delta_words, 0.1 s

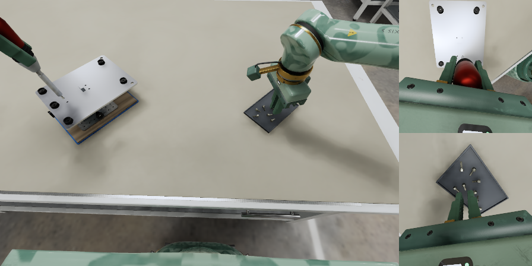R 215 413 328, 8 100 2, -20 0 98, 11. L -343 232 319, 23 96 16, 56 0 -83, 36. Base. Camera 455, 0 86 51, 100 0 0

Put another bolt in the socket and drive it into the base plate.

R right 1 tipaway 0 L right 0 close 36 B500500500
